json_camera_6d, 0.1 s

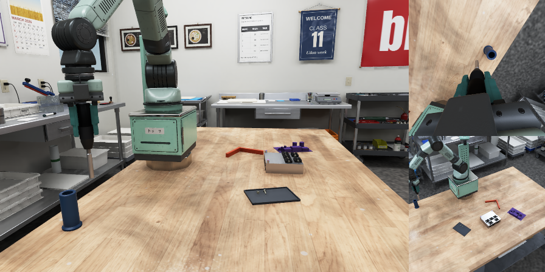R -293 -14 668, 2 98 22, -91 11 -39, 33. Camera 372, -2 -98 -22
{"arm": {"position": [-0.293, -0.014, 0.668], "rotation": [0.403, 0.190, -0.895, -0.915, 0.108, -0.389], "gripper": 0.033}}

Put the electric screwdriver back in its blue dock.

{"arm": {"position": [-0.332, -0.003, 0.649], "rotation": [0.347, 0.196, -0.917, -0.938, 0.096, -0.334], "gripper": 0.000}}
